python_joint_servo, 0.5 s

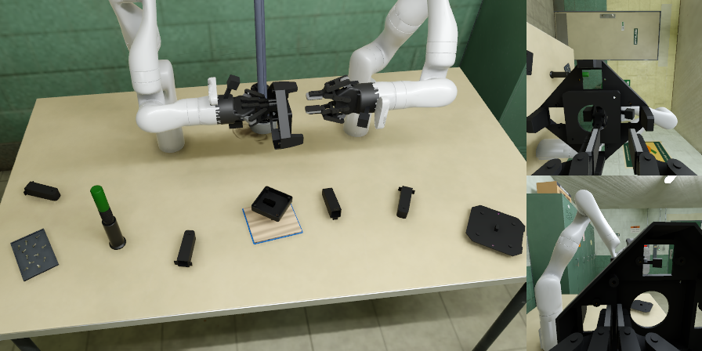R joints 4 26 2 134 -92 91 159, 354 -12 371, 0 100 1, 100 0 -1, 4. L joints -31 27 -26 122 -78 84 56, 398 86 405, 1 -100 0, 0 0 100, 34. Camera 1292 -143 1121, -68 7 -73, 12 99 -1
right.servo_j([0.065, 0.455, 0.043, 2.337, -1.605, 1.589, 2.780])
right.gripper.move(0.004)
left.servo_j([-0.536, 0.467, -0.455, 2.137, -1.358, 1.468, 0.969])
left.gripper.move(0.034)

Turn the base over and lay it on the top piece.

right.servo_j([0.067, 0.438, 0.045, 2.337, -1.606, 1.580, 2.764])
right.gripper.move(0.000)
left.servo_j([-0.539, 0.464, -0.449, 2.138, -1.354, 1.465, 0.956])
left.gripper.move(0.074)
